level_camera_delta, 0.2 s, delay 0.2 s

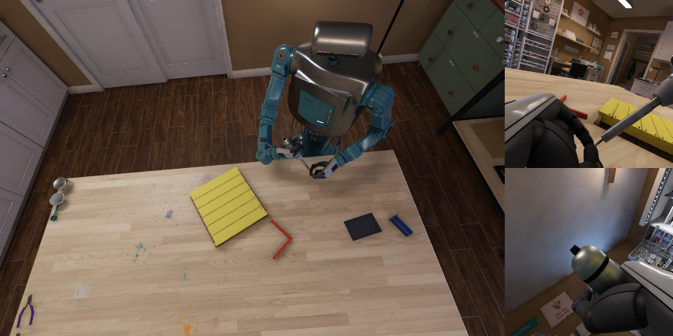R 179 889 591, 79 -37 49, 31 -44 -84, 0, tips 35 64 103, 20 38 68, 5 37 67. L 221 1053 509, -87 46 16, 25 14 96, 0, tips 19 -41 106, 19 -53 108, 7 -45 65. Base. Camera 1157, -5 89 45, 100 6 0

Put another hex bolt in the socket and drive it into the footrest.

R500499500499500501500t499501499i502508490m501509489 L500500500t500497498i500502499m500500500
